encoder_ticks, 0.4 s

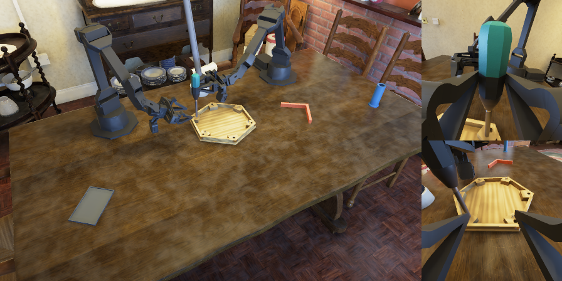R joints 24 -6 144 89 51 -130, 283 -198 871, 6 88 -48, 100 -7 0, 66. L joints 67 25 103 144 41 29, 223 -120 942, 0 -100 -5, -100 0 1, 34. Camera 1238 -594 1619, -66 35 -66, 47 88 0
2321,1985,3683,3061,2626,564,66,2812,2334,3214,3683,2512,2376,34

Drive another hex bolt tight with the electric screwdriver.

2321,1985,3683,3061,2626,564,66,2812,2335,3215,3687,2512,2375,23
